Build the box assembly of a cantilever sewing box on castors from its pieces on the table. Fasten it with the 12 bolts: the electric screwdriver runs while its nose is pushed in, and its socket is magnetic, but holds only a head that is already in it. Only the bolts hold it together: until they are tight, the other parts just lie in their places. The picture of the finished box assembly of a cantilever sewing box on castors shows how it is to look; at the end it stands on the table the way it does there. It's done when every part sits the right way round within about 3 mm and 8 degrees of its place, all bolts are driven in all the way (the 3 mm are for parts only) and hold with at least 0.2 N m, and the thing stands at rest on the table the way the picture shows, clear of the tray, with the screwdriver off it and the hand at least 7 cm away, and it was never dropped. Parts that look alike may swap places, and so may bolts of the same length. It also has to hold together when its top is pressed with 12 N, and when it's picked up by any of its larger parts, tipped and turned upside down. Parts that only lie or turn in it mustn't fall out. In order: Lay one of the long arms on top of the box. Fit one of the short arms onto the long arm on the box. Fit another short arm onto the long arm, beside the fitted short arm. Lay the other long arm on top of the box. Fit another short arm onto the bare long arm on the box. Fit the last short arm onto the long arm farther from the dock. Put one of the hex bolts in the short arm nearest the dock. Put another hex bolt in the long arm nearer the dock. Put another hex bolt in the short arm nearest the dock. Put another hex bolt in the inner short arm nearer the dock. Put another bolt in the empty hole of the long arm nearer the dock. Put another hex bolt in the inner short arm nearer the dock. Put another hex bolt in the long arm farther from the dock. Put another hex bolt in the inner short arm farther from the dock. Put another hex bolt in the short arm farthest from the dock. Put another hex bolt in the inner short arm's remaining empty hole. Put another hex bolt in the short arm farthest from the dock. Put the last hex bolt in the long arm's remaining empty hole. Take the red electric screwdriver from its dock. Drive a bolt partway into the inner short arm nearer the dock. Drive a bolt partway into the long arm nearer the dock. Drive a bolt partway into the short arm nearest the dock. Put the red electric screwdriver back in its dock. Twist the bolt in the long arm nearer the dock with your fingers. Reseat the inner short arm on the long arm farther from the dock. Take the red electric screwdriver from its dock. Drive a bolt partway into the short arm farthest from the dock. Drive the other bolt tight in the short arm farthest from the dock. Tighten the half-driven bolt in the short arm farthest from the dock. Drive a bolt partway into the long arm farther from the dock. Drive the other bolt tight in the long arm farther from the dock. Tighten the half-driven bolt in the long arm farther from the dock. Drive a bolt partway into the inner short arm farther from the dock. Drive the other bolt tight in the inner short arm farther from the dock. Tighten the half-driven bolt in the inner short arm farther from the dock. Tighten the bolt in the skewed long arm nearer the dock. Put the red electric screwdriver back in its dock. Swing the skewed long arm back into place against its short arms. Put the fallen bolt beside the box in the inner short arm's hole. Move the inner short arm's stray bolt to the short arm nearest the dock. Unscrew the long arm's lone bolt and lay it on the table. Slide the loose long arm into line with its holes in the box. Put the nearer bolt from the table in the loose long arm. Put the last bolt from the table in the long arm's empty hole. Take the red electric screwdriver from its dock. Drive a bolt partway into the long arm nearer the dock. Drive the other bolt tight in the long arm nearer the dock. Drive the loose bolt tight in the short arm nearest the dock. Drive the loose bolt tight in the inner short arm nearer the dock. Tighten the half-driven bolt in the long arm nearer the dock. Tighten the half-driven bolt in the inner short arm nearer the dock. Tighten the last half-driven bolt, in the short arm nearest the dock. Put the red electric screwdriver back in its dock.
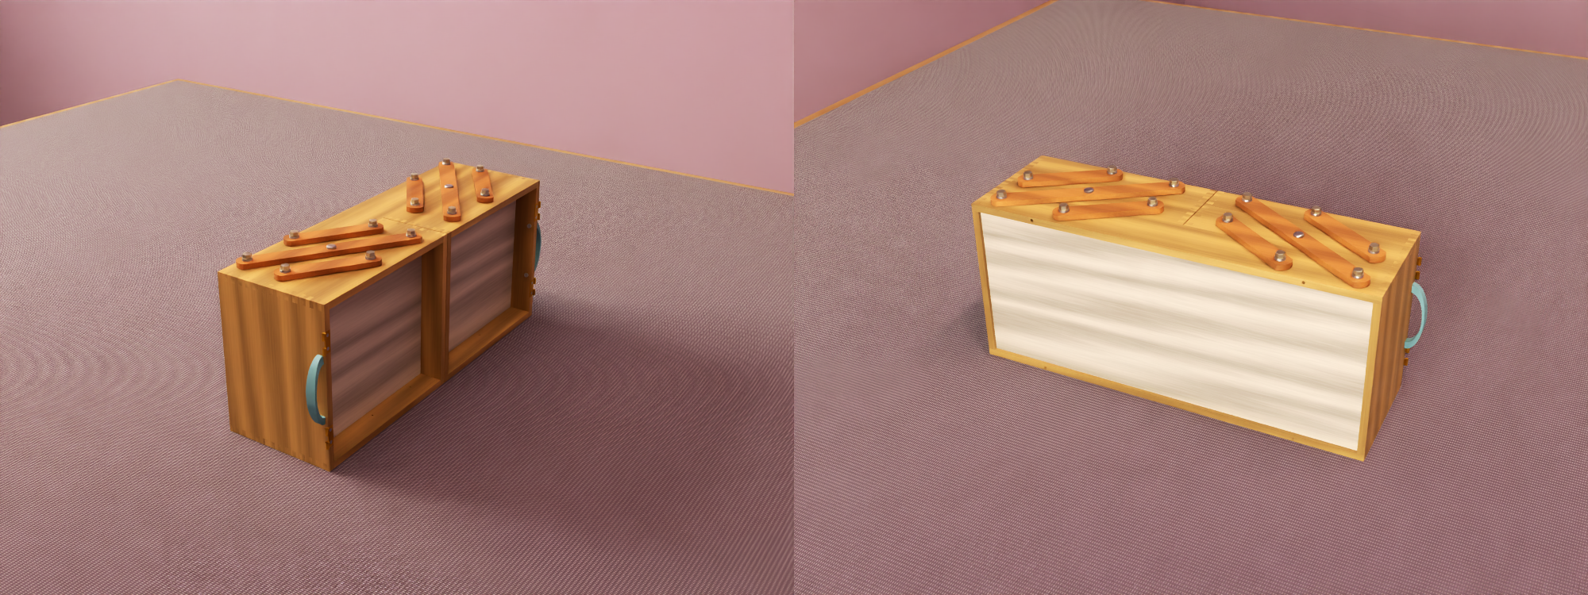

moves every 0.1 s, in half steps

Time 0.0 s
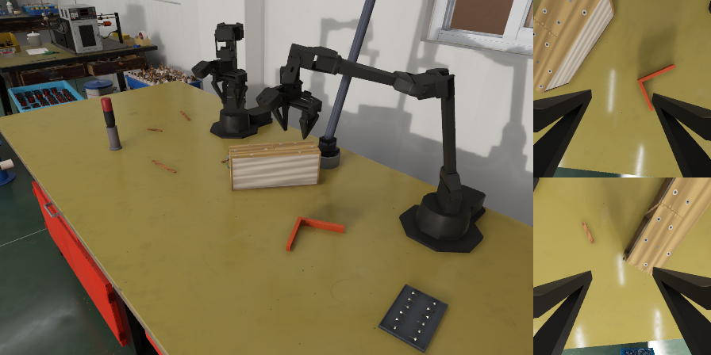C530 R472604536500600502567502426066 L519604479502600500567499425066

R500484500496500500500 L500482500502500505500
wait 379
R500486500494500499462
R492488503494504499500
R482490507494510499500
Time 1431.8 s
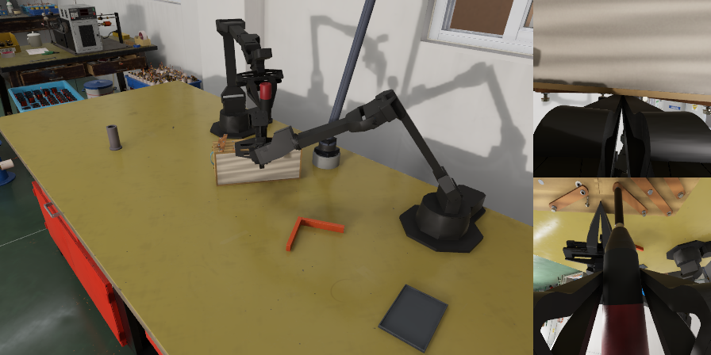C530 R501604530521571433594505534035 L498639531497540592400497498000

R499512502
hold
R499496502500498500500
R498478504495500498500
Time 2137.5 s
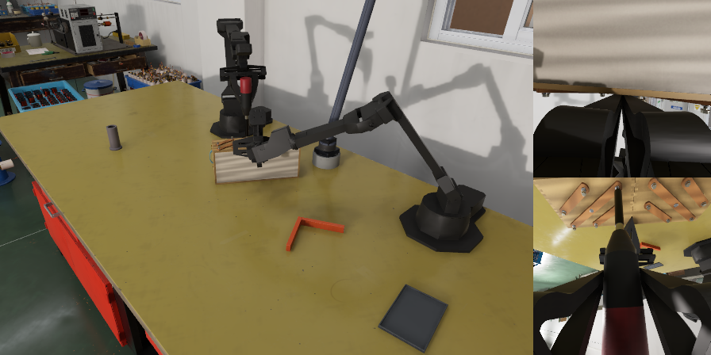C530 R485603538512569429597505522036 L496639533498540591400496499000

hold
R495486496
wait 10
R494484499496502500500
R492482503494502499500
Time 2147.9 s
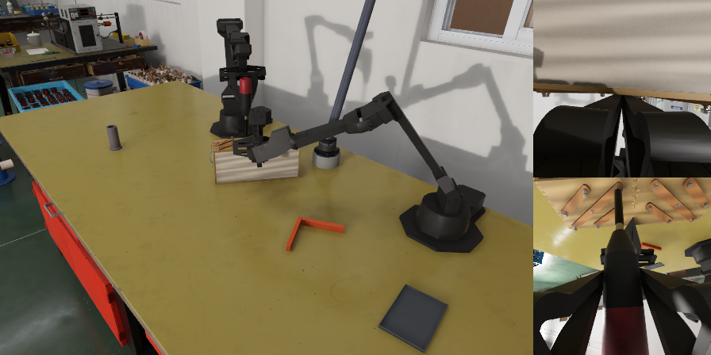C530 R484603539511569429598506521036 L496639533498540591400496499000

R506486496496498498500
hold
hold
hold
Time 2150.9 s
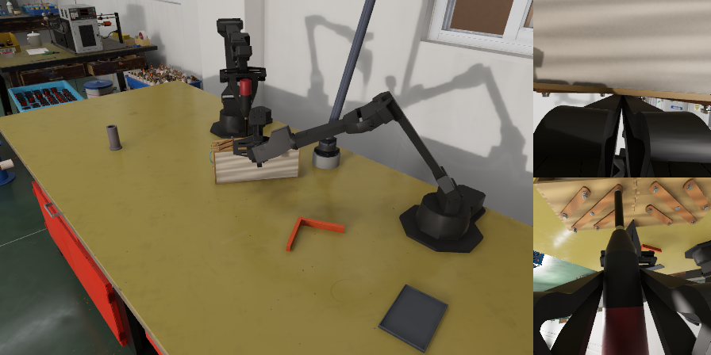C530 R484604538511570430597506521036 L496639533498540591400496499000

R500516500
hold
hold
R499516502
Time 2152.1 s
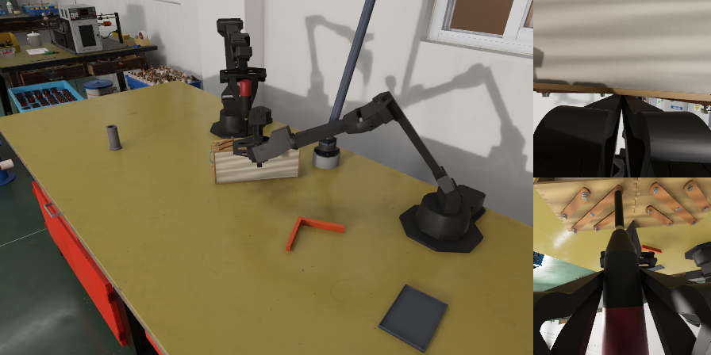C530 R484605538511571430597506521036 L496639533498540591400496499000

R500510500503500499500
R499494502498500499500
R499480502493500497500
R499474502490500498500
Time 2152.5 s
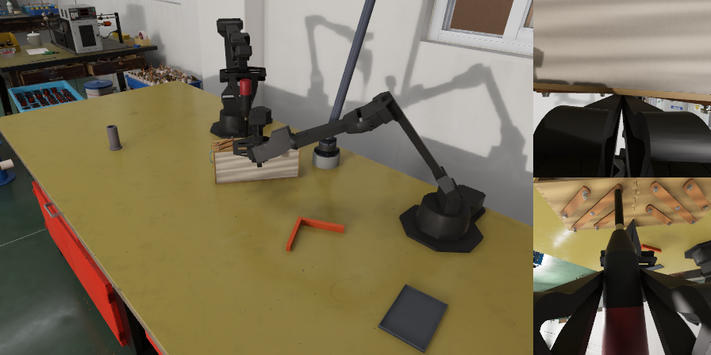C530 R484604538511570430597506521036 L496639533498540591400496499000

R500476500
R500476500
hold
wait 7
R499472497492500499500
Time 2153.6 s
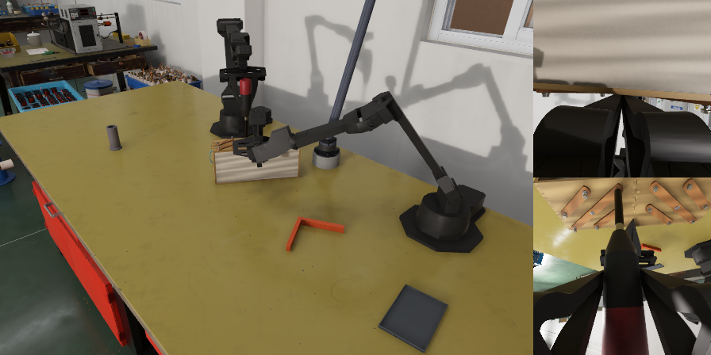C530 R484604539511570429597506521036 L496639533498540591400496499000

R501462494488500497500
R501452492486500498500
R501442492
R501436492
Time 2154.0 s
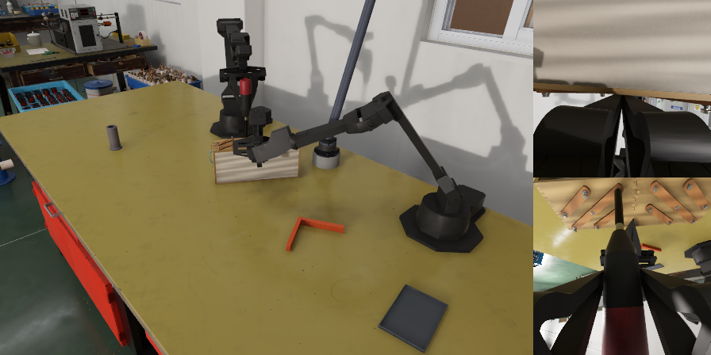C530 R484604539511570429597506521036 L496639533498540591400496499000

R501432492
R500436496
R501444498488500497500
R500448500
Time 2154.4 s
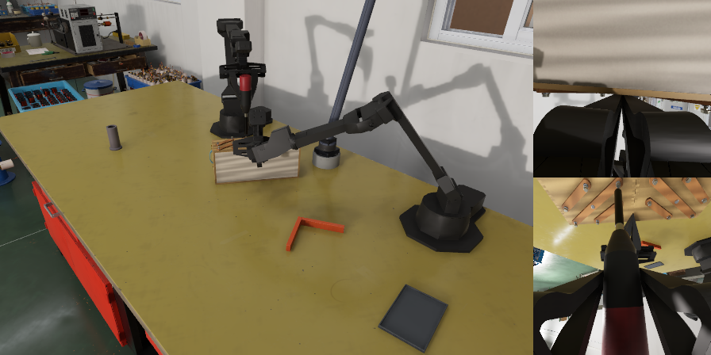C530 R484600538511569429598506521036 L496639533498540591400496499000

hold
hold
hold
hold
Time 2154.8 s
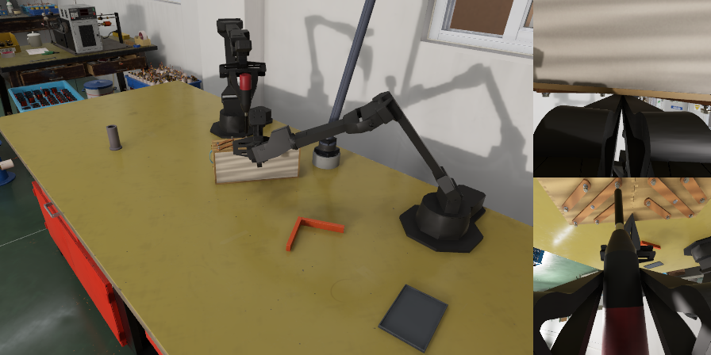C530 R484600538511570429598506521036 L496639533498540591400496499000

hold
hold
hold
hold
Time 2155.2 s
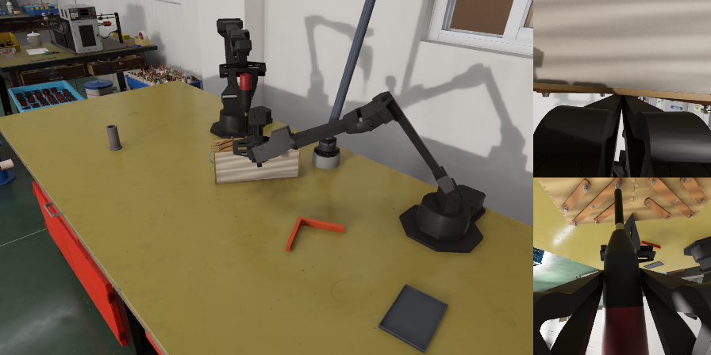C530 R484600538511570429598506521036 L496639533498540591400496499000

hold
hold
hold
hold
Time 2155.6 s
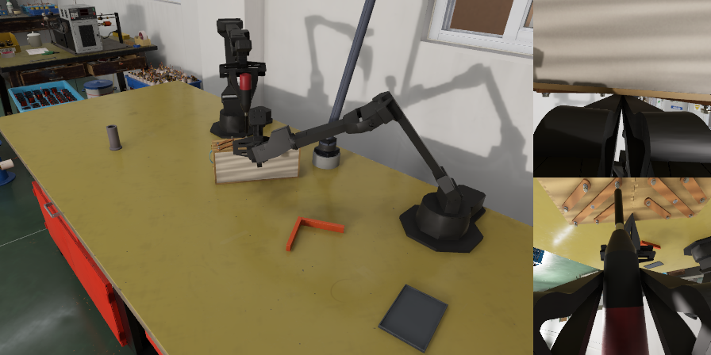C530 R484600538511570429598506521036 L496639533498540591400496499000

hold
hold
hold
hold
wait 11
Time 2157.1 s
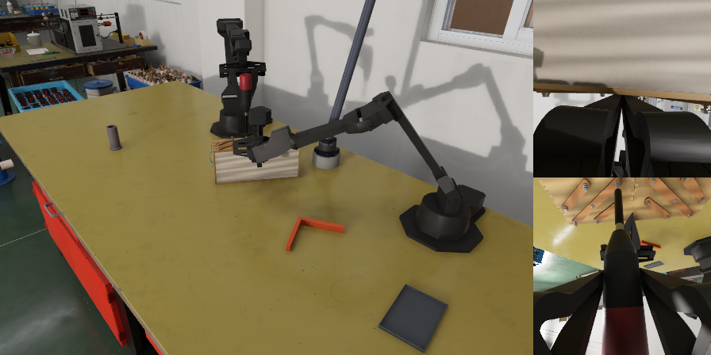C530 R484600538511569429598506521036 L496639533498540591400496499000

hold
hold
hold
hold
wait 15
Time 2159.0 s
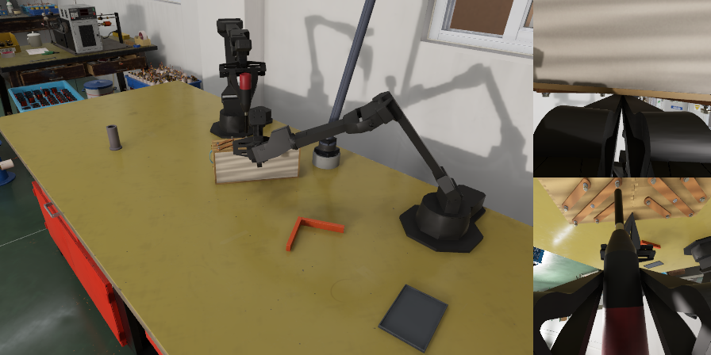C530 R484600538511569429598506521036 L496639533498540591400496499000

hold
hold
hold
hold
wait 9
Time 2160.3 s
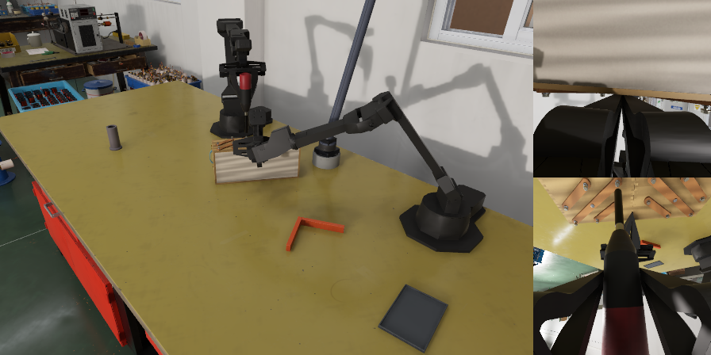C530 R484600538511569429598506521036 L496639533498540591400496499000

hold
hold
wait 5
R498460495
R494460489490502498500
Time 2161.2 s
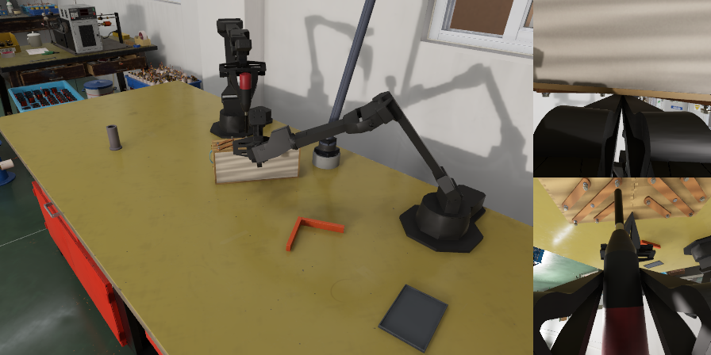C530 R484599538511569429598506521036 L496639533498540591400496499000

R487462481490504498500
R473460468490508498500
R460462456492510499500
R448460444491514500500
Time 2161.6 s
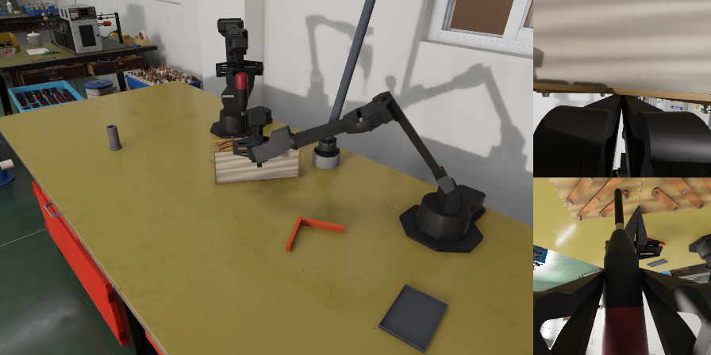C530 R481598535509569428598505518036 L496639533498540591400496499000

R439458436491518500500
R432458432489520500500
R428460431489520500500
R429460433490520498500
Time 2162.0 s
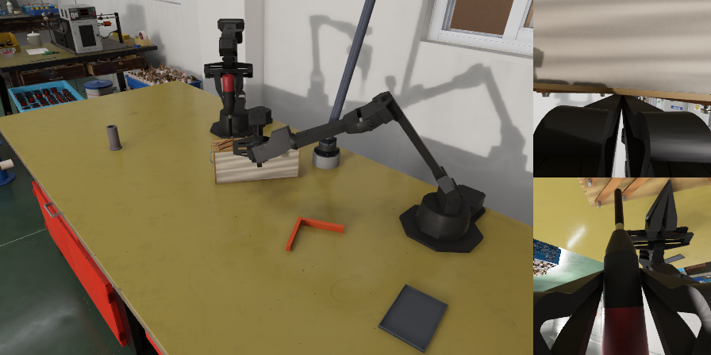C530 R471597525502569428600506508036 L496639533498540591400496499000

R435462438490518498500
R448470449492514499500
R461478461491512500500
R475476472
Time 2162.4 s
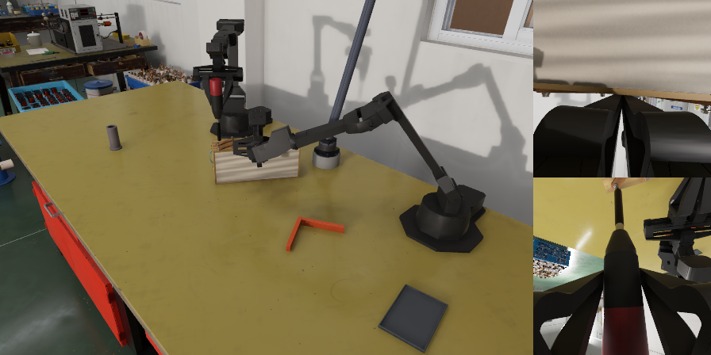C530 R463599519497570429600505501036 L496639533498540591400496499000

hold
R492462483487502501500
hold
R494460489487502499500
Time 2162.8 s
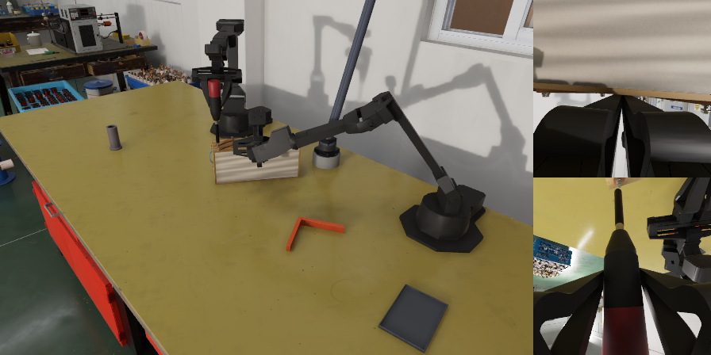C530 R463599517496569428600506500036 L496639533498540591400496499000

hold
hold
hold
hold
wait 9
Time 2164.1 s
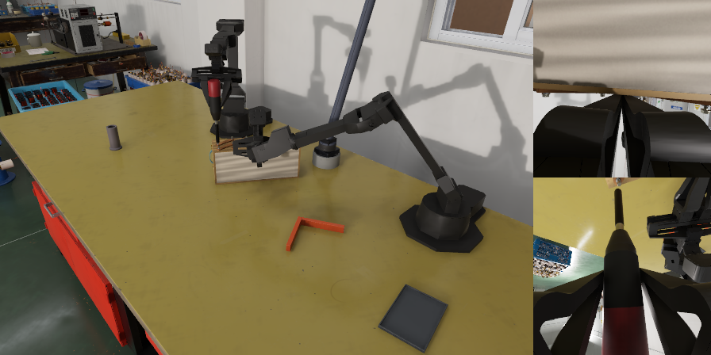C530 R463599517496569428600506500036 L496639533498540591400496499000

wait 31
R496466494
R504464500489500500500
R511466505489498500500
R514468508
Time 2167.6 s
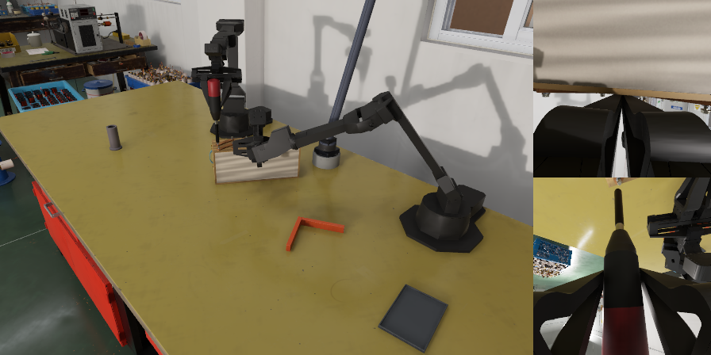C530 R463599517496569428600506500036 L496639533498540591400496499000

R515470507
R513468506
R507466503
R505466502
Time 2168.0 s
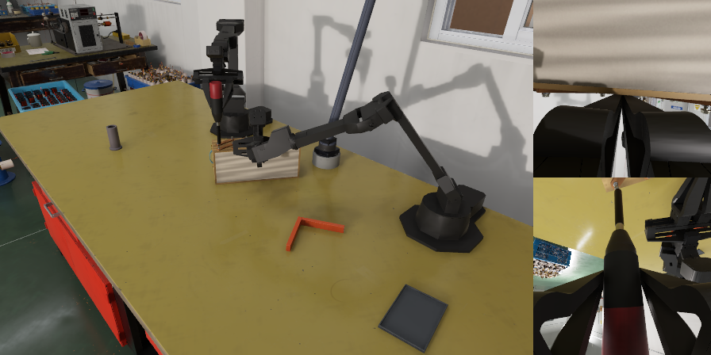C530 R464600518497569428600506500036 L496639533498540591400496499000

R505466502
R505468502
R505470502
R505470502
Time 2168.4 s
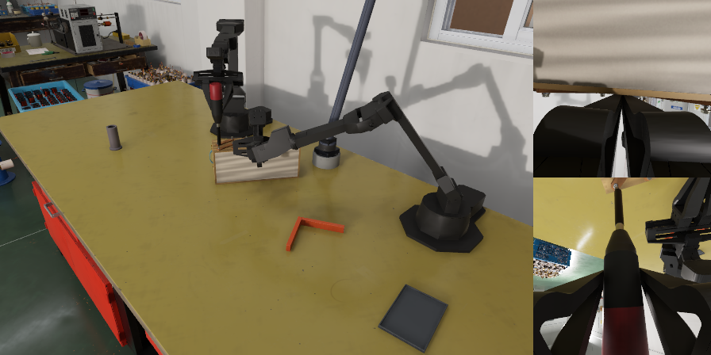C530 R464601518496569428600506500036 L496639533498540591400496499000

R505470502
hold
R505466502
hold
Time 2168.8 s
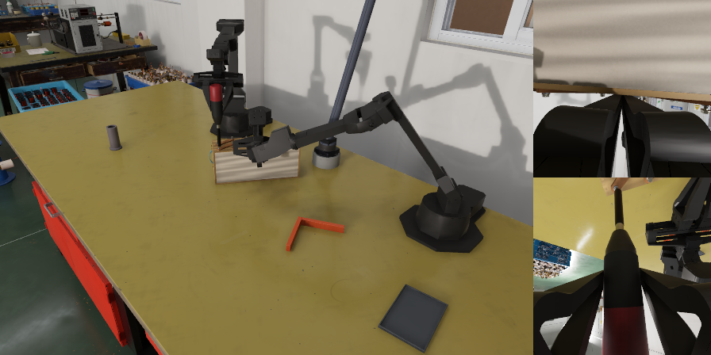C530 R464602518496569428600506500036 L496639533498540591400496499000

R505464502
hold
hold
hold
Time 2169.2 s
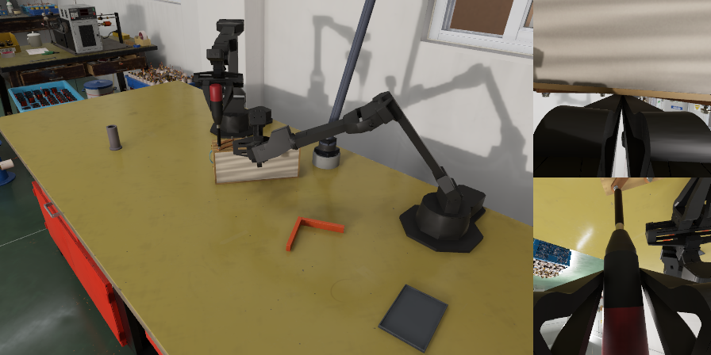C530 R464602518496569428600506500036 L496639533498540591400496499000

hold
hold
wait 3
R502468496
R497474492492502499500
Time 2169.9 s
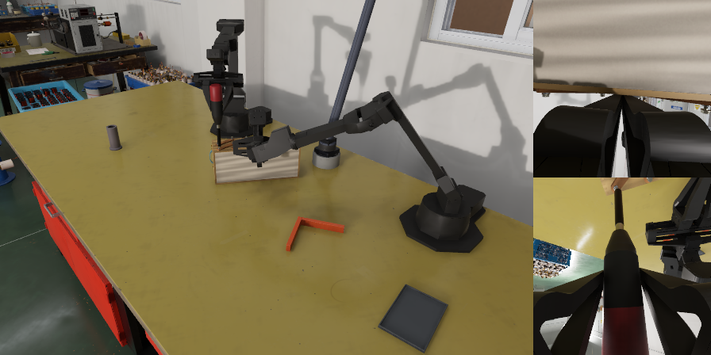C530 R464602518496569428600506500036 L496639533498540591400496499000

R494478493494502499500
R493480497
R492480499
R491480500
hold
R488478501
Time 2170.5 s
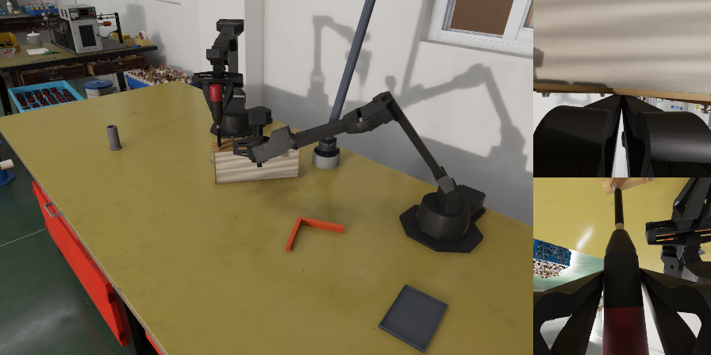C530 R464602518497569428600505500036 L496639533498540591400496499000

R488476503
hold
R488476503
hold
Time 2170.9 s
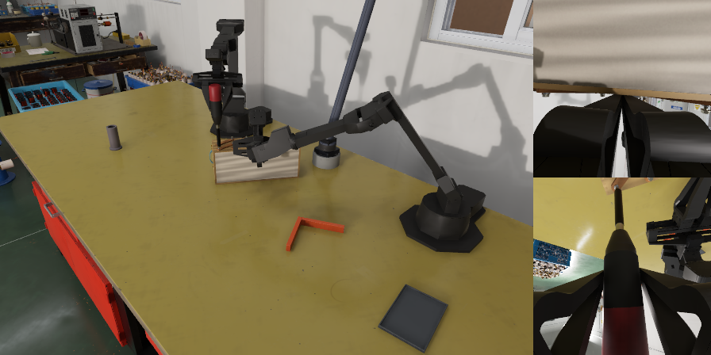C530 R463602518497569428600505500036 L496639533498540591400496499000

R489476504
R489476504495504502500
R493478501495502502500
R501484498495500502500
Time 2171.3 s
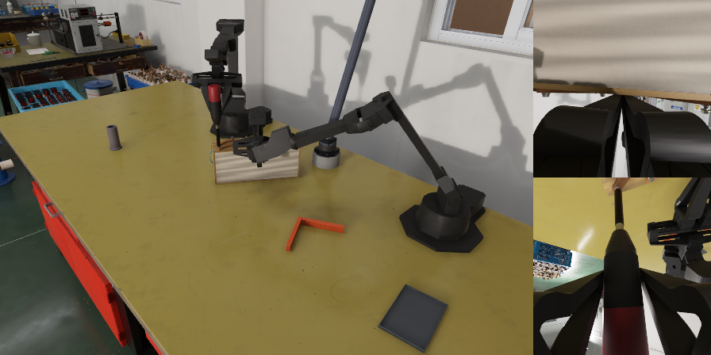C530 R463603518496569428600504499036 L496639533498540591400496499000

R502484496
R497484497495500502500
R493484497
hold
R497484497
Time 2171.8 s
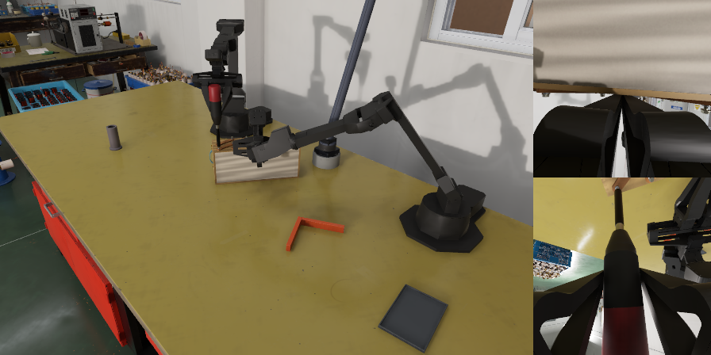C530 R463603518496569428600505499036 L496639533498540591400496499000

R502484496495498502500
R505484498
hold
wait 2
R502484496
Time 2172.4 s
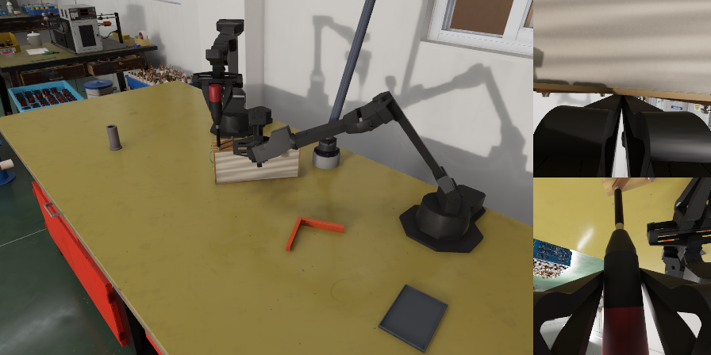C530 R463603518496569428600505500036 L496639533498540591400496499000

R495484496496500500500
R493484497496502500500
hold
hold
R494484495
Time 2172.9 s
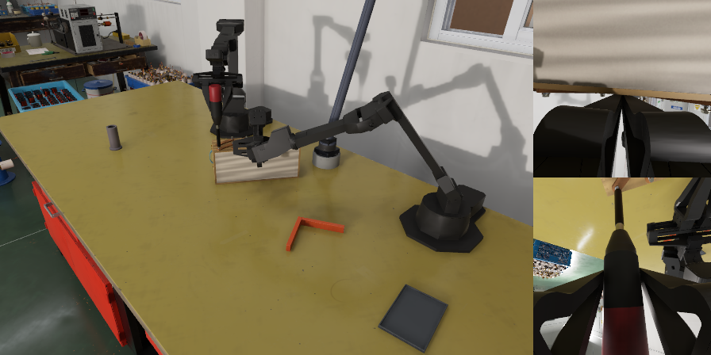C530 R463603518496569428600505500036 L496639533498540591400496499000

hold
hold
hold
hold
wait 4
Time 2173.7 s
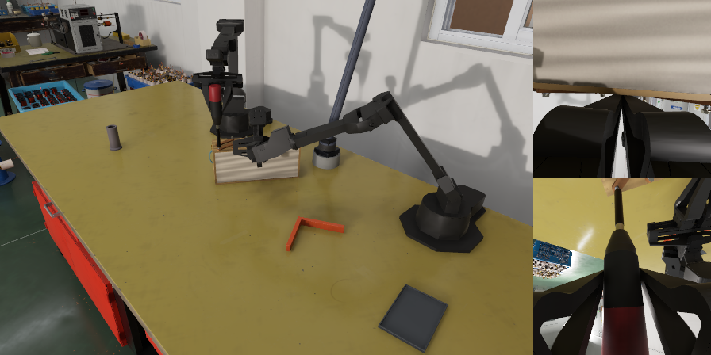C530 R463603518496569428600505499036 L496639533498540591400496499000

hold
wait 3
R496476494494500499500
R497466492491500500500
R500456489
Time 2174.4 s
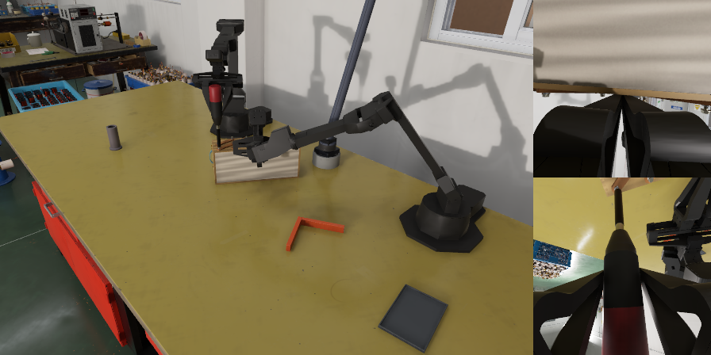C530 R463603518496569428600505500036 L496639533498540591400496499000

R501444487
R504440486490498502500
R506444487
R507452490
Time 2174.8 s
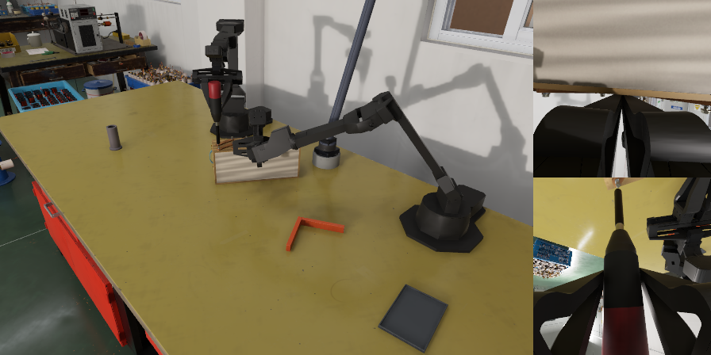C530 R463600517496569428600505499036 L496639533498540591400496499000

hold
hold
hold
hold
hold
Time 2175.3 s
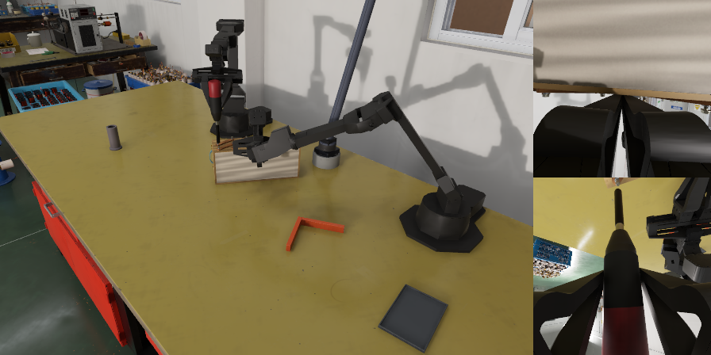C530 R463599517496569428600505499036 L496639533498540591400496499000

hold
hold
hold
hold
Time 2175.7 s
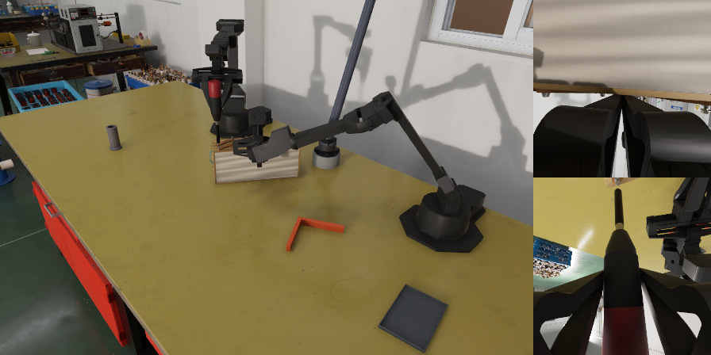C530 R463599517496569428600505499036 L496639533498540591400496499000

hold
hold
hold
hold
